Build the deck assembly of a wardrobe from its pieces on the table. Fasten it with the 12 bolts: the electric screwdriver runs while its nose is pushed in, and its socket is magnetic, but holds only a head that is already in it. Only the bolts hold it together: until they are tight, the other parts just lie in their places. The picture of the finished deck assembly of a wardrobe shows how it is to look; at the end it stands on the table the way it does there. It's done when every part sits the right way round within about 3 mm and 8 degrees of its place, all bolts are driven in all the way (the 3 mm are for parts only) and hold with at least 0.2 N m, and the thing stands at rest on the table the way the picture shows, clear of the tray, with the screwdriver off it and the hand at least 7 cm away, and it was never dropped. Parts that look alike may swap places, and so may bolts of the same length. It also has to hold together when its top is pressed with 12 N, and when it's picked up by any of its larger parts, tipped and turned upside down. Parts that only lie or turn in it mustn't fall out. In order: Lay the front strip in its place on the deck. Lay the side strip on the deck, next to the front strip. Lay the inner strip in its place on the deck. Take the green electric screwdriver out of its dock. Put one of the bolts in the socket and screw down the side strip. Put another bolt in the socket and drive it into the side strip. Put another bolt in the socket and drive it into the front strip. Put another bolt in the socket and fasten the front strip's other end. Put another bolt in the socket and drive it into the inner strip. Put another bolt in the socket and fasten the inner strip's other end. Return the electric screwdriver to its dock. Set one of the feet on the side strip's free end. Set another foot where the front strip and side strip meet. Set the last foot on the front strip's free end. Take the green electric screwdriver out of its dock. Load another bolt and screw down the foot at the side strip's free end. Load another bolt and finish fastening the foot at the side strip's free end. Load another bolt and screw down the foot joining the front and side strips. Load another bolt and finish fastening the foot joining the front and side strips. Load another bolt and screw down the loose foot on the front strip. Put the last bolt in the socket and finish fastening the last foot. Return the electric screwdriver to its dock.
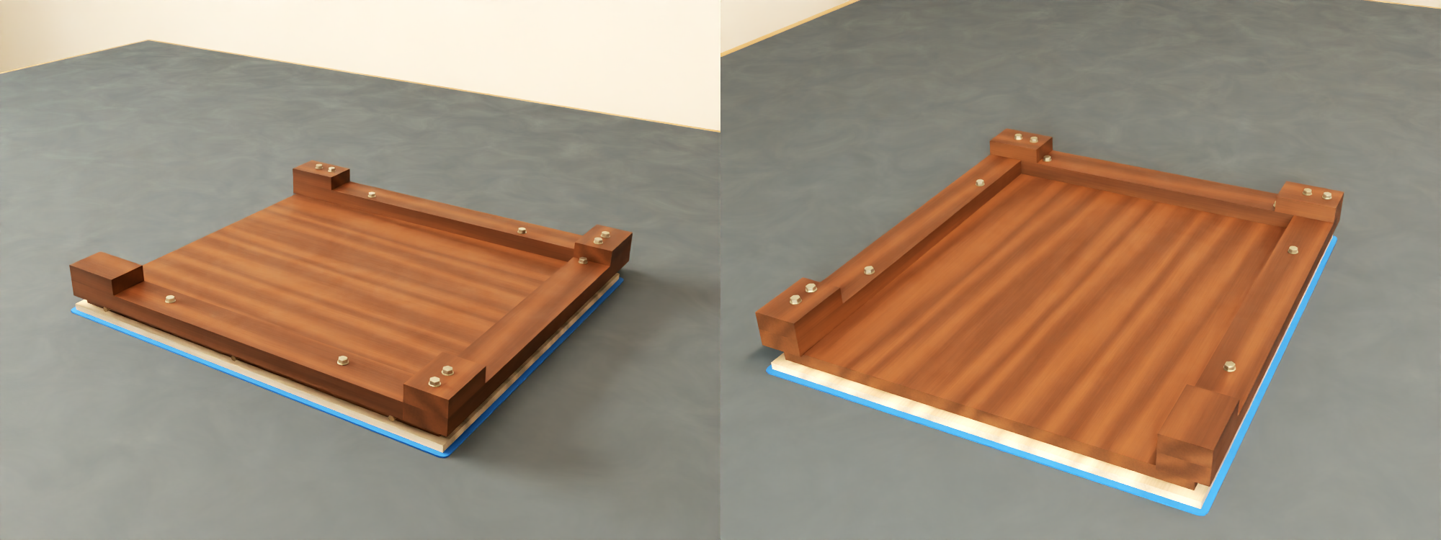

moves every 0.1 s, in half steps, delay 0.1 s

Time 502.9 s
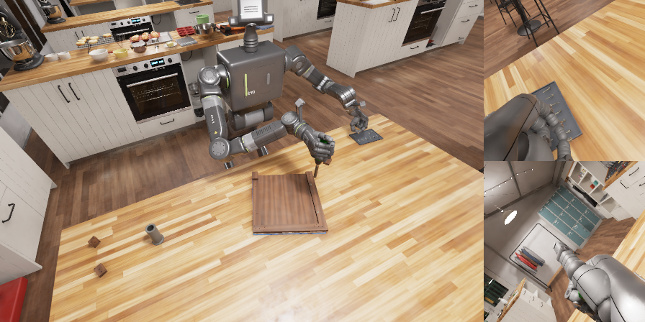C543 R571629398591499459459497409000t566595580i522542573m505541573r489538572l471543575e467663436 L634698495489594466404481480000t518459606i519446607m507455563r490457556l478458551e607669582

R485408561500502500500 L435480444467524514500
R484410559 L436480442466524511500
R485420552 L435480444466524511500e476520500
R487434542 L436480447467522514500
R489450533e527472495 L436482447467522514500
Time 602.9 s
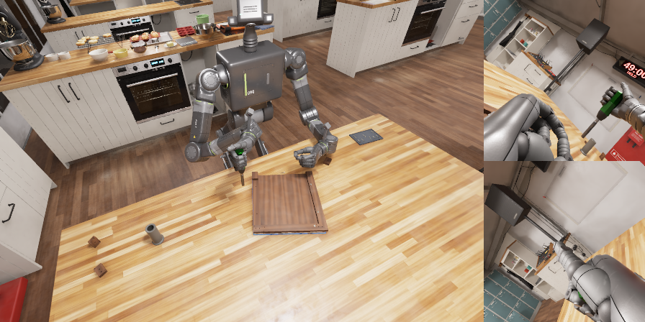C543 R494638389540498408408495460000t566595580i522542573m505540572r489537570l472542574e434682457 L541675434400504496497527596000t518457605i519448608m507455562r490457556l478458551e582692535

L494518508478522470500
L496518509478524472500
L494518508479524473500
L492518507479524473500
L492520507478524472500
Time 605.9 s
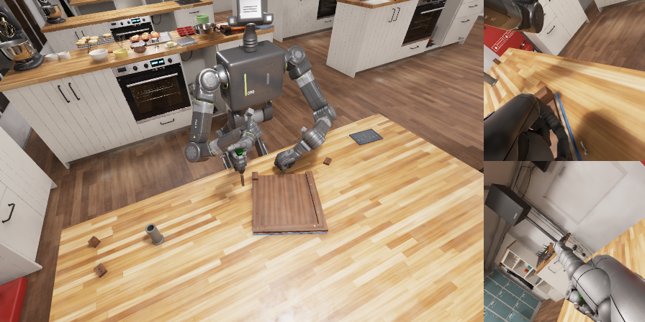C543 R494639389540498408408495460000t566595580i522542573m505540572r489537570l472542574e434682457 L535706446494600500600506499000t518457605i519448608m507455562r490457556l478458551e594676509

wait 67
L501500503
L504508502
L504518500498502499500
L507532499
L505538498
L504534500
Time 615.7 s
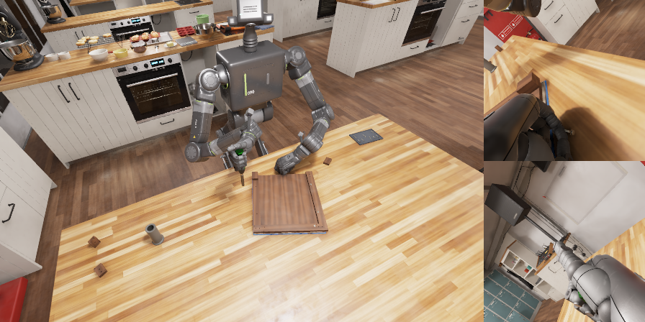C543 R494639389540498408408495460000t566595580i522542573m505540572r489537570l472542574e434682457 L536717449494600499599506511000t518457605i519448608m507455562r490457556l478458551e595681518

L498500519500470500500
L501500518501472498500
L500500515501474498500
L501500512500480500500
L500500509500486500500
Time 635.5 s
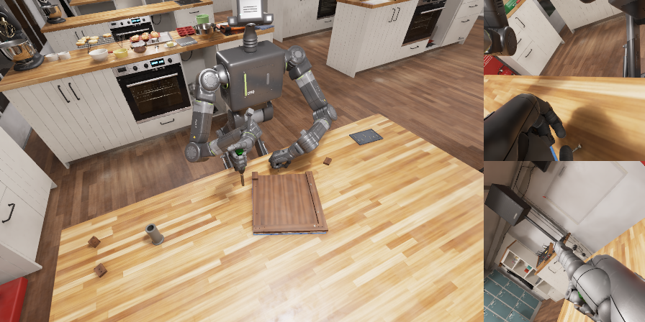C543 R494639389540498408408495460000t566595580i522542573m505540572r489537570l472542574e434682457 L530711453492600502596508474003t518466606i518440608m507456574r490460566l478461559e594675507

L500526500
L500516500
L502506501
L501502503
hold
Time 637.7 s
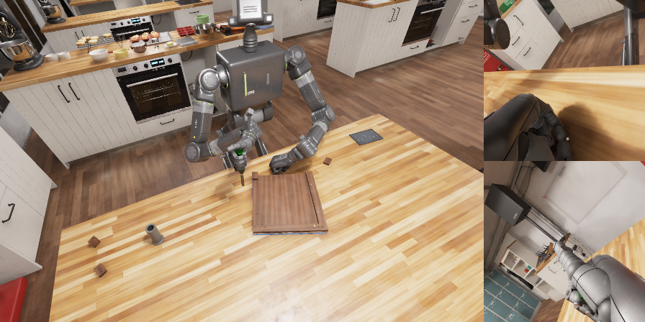C543 R494639389540498408408495460000t566595580i522542573m505540572r489537570l472542574e434682457 L530717453492600502596508474000t518460603i519446605m507456571r490460563l479461556e592677509

L501502503t500501501i500501501m500500501r500500501l500500501
Lt501497499i501505498m500500497r500500497l500500497
Lt501496499l500500497
L502502501t501496499i501505498m500500497r500500497l501500497
Lm500500497r500500497l501499498
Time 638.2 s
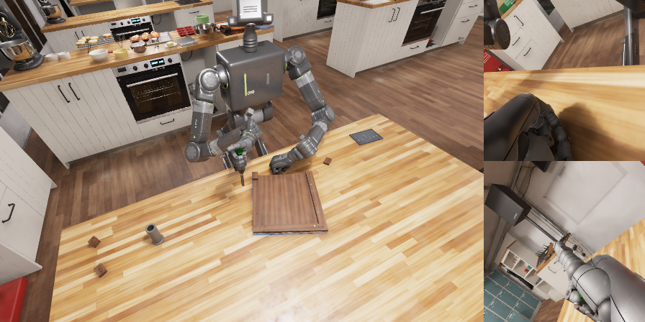C543 R494638389540498408408495460000t566595580i522542573m505540572r489537570l472542574e434682457 L529717453492600502596508474000t518461604i519447606m506457571r490460563l479461556e592677509

Lt500497500i500503499m500500497l501499498
Lt500499501i500501500m500500497r500500497l500500498
Lr499499498l499499499
hold
Lr500499500l500500501
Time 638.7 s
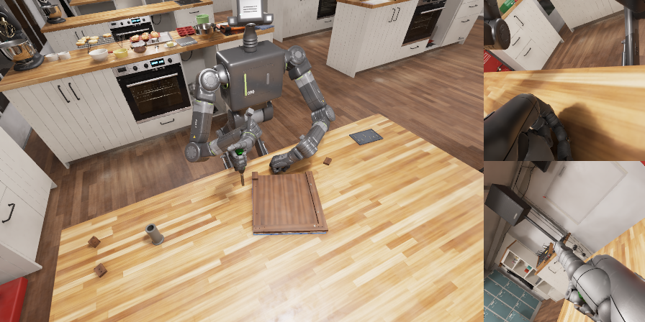C543 R494638389540498408408495460000t566595580i522542573m505540572r489537570l472542574e434682457 L530717453492600502596508474000t518460604i519447606m506456567r490459559l479459553e592677509

Lm500500501r500499501
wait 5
Le491510505
hold
L501502503i500503499
L499498502
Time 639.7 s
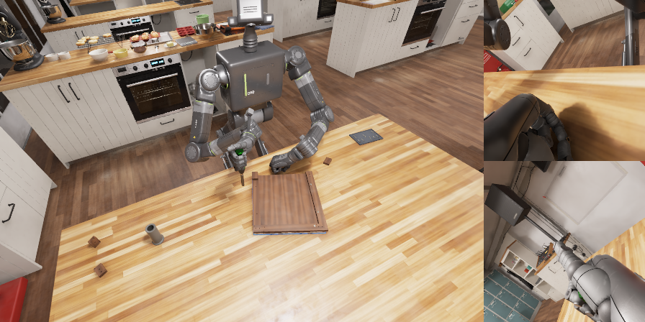C543 R494639389540498408408495460000t566595580i522542573m505540572r489537570l472542574e434682457 L530717453492600502596508474000t518460604i519446606m506456567r490458560l479460554e591678509

L499488502
L499474502t500499500
L502464501t500497499
L501464503i501504499m500499499r500500499l500500499
L499472502t500496498i501504498m500499498
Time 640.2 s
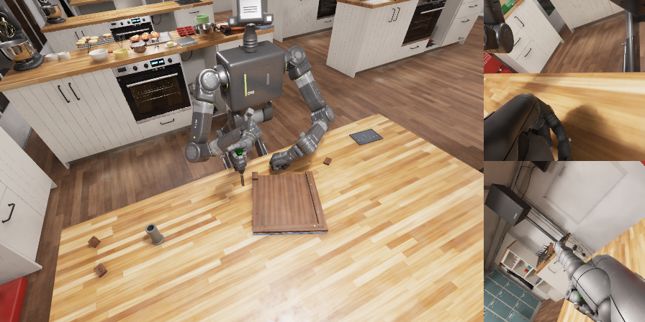C543 R494638389540498408408495460000t566595580i522542573m505540572r489537570l472542574e434682457 L529713453492600502596508474000t518460605i519447607m506456567r490458560l479460554e592678508

Lt500495498i501505498r500499498l500499498
Lt501494497i501506497m500500498r500499498
Lm500500498r500499498l500499498
Lr500499498
Lm500499498
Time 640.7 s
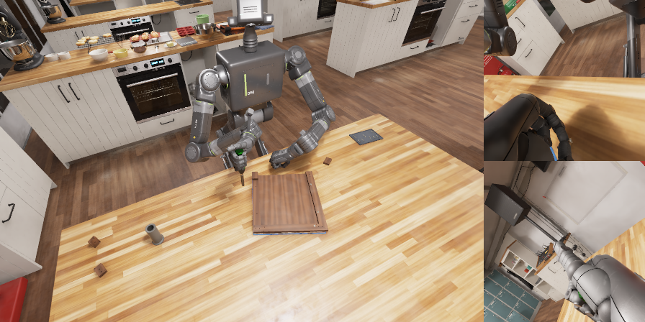C543 R494639389540498408408495460000t566595580i522542573m505540572r489537570l472542574e434682457 L529710453492600502596508474000t518460606i520448607m506456564r490458557l478459552e592677508

Lt500493496
hold
hold
hold
hold
hold
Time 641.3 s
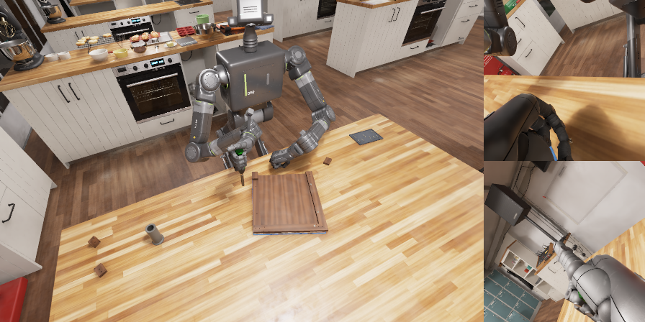C543 R494639389540498408408495460000t566595580i522542573m505540572r489537570l472542574e434682457 L529710453492600502596508474000t518460606i520448608m506455563r490457556l478459551e592677507

hold
hold
hold
hold
hold
hold
hold
Lt501493496
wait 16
Lt502493496
hold
hold
hold
hold
hold
R503494503 L502496501
R508488506502498501500 L503490499502500501500
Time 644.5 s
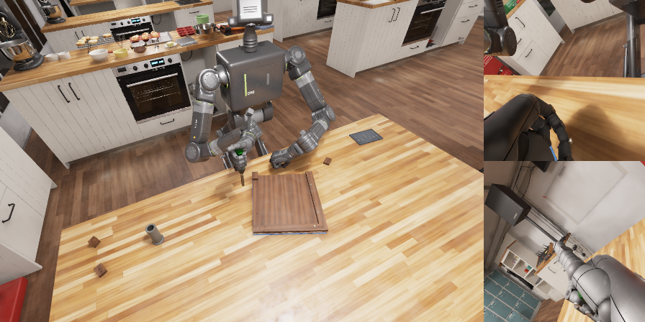C543 R494639389540498408408495460000t566595580i522542573m505540572r489537570l472542574e434682457 L529710453492600502596508474000t518460606i520448607m506455563r490457556l478459551e592677507

R516480508502496501500 L502484496503498503500
R531472510500492500500e520492481 L502478492508494506500
R543462511500488500500 L503474488514490508500
R555448514500482500500 L504468482521488512500
R564436518502480501500 L504466478525486514500
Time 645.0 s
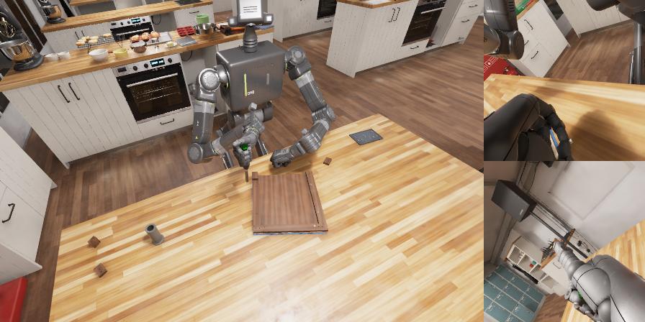C543 R501633390545498411411495455000t566595580i522542573m505540572r489537570l472542574e438681454 L530706451488599508597514479000t518460606i520448607m506455563r490457556l478459551e592676506

R571430522500478500500 L504468473528482515500
R575428523500478500500 L505472469532480517500e495480472
R577428524500476500500 L505474469534480518500e500476471
R581430524502476501500 L508474468532478517500
R584432523500476500500 L504474471532478517500
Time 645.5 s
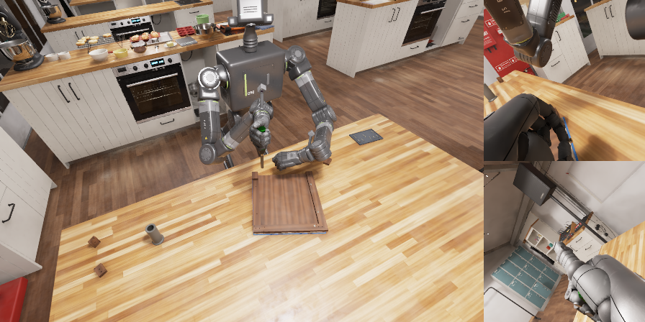C543 R519617395561498421421495439000t566595580i522542573m505540572r489537570l472542574e454677446 L530699444472591529596529499000t518460606i520448607m506455563r490457556l478459551e590672499

R582430522499476502500e573458470 L504474471531478519500
R577432524499478502500 L504474471531480519500
R569434523500480500500 L504474471532480517500
R561444519500482500500 L503474470532480517500
R551456514500484500500l500500499 L502476472534480518500
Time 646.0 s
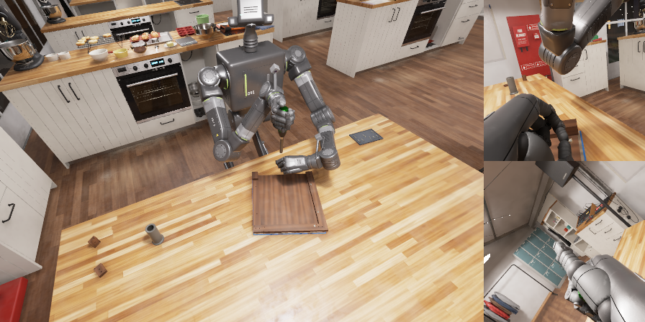C543 R538602400574497432432495426000t566595580i522542573m505540572r489537570l472542574e471667440 L531693438453576546588540525000t518460606i520448607m506455563r490457556l478459551e587670494

R534470511e524476491 L502476472532480517500
R518478508500494500500 L503476470532478517500
R508488506 L503474470532478517500
R503494503 L502476472533478519500
L502474472531480519500
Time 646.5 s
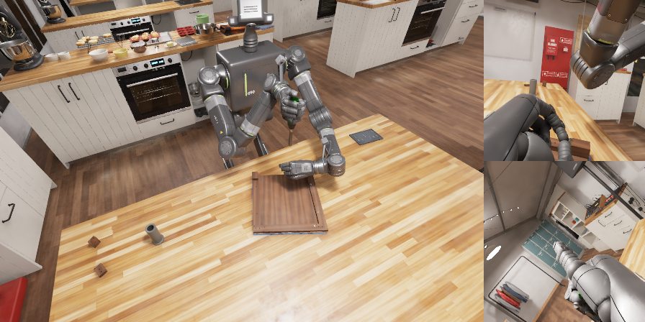C543 R545597402578497437437495422000t566595580i522542573m505540572r489537570l472542574e478662438 L531687431435554554576541551000t518460606i520448607m506455563r490457556l478459551e583668491

L504476473532480517500
L504476473532480517500
L505476476534480518500
L503476475534478518500
L503474475534478518500e504512511
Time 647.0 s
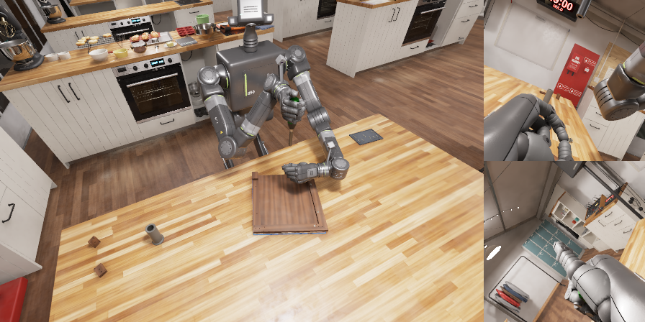C543 R545597402578497437437495422000t566595580i522542573m505540572r489537570l472542574e478662438 L531680424420528553560534572000t518460606i520448607m506455563r490457556l478459551e581668490

L502474477531478519500
L502474477531480519500
L504474478531480519500
L503476479532480517500
L502478481532480517500
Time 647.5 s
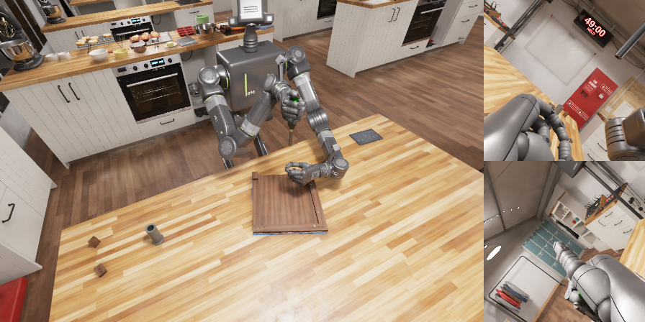C543 R545597402578497437437495422000t566595580i522542573m505540572r489537570l472542574e478662438 L531673417409503542542520588000t518460606i520448607m506455563r490457556l478459551e581672494

L500476480530480516500
L499478482526482514500
L498484486521486512500
L498488490514492508500
L498492495508494506500
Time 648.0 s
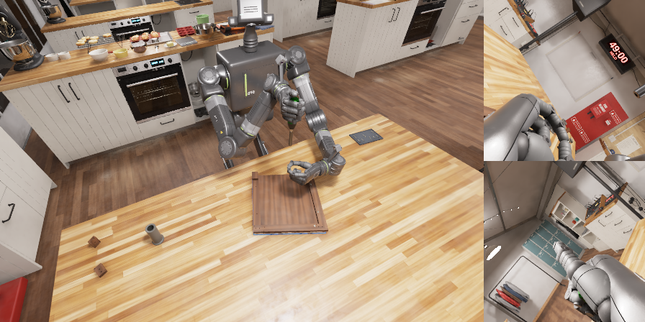C543 R545597402578497437437495422000t566595580i522542573m505540572r489537570l472542574e478662438 L531668412405484528527504596000t518460606i520448607m506455563r490457556l478459551e581677499

hold
hold
L501496503
hold
hold
L499498502
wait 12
